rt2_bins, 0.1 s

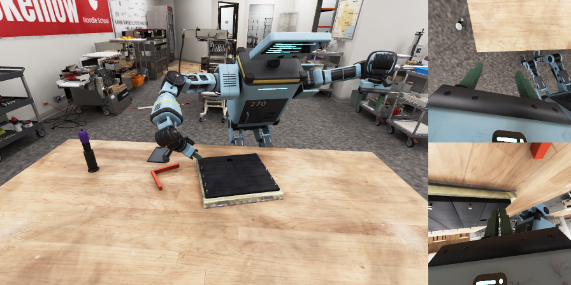R 439 -456 65, -34 60 -72, -87 -50 0, 6. L 440 371 257, 0 0 -100, -50 -86 0, 71. Base. Camera 1292 -552 594, -87 17 -47, 19 98 1

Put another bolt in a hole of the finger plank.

0 128 128 128 128 128 128 255 128 128 128 128 128 128 90 128 128 128
